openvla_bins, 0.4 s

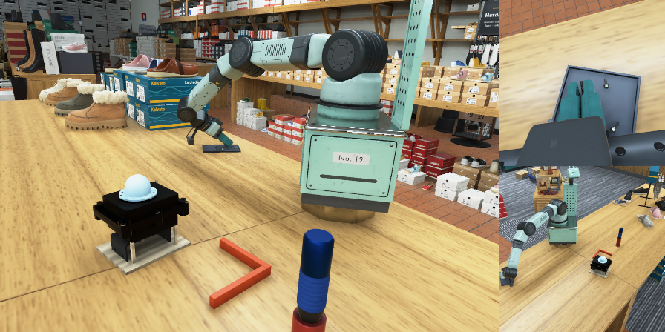R -85 -95 1408, 64 51 57, 50 29 -82, 6. Camera 389, 4 -95 -32

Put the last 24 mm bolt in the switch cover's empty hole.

110 108 105 138 125 137 16
